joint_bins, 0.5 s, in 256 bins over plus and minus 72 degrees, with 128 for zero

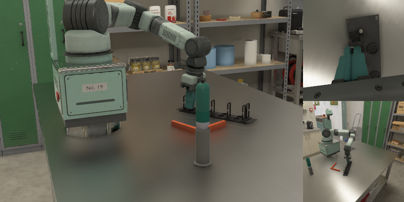R joints -56 90 -69 119 -80 -81 172, 377 26 34, -9 13 -99, 82 57 0, 5. Camera -204 -1332 449, 29 92 -26, 95 -31 -3

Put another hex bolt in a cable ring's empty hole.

128 128 129 128 128 128 129 0
